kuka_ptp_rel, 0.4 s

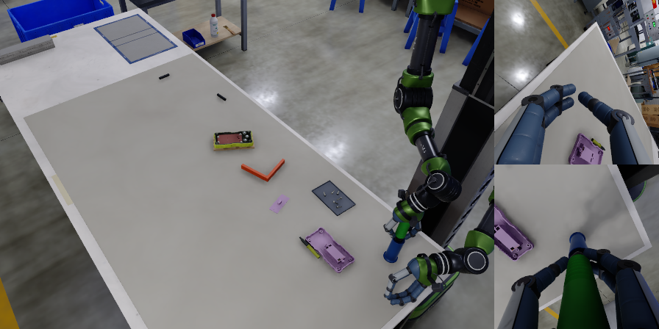R joints -53 7 81 -39 -85 -93, 390 86 897, -2 2 -100, -85 52 2, 21, tips 0 -18 145, 12 18 146, -12 21 147. L joints 12 -5 71 110 -48 32, 582 208 902, 79 -14 -60, 38 -66 65, 4, tips 0 11 145, 12 -10 147, -12 -11 147. Torso joints 796. Base. Camera 1222 373 1995, -42 -55 -73, -79 61 0

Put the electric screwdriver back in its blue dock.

R: PTP_REL {A1 -0.36, A2 -0.63, A3 0.89, A4 0.18, A5 -0.10, A6 -0.23}
R: GRIP(5.5)
L: PTP_REL {A1 0.09, A2 -0.08, A3 0.10, A4 -0.02, A5 -0.09, A6 0.02}
L: GRIP(4.6)
